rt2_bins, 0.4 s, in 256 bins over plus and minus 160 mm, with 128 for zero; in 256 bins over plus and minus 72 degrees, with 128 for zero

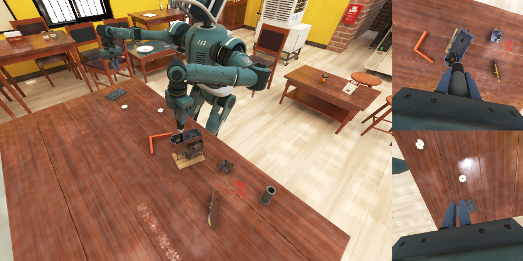R 469 -341 276, 0 0 -100, 100 -1 0, 9. L 486 325 295, 0 0 -100, 0 100 0, 30. Base. Camera 806 777 766, -48 -53 -70, -74 67 1

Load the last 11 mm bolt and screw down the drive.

0 128 128 128 128 128 128 233 127 127 128 128 128 128 255 128 128 128
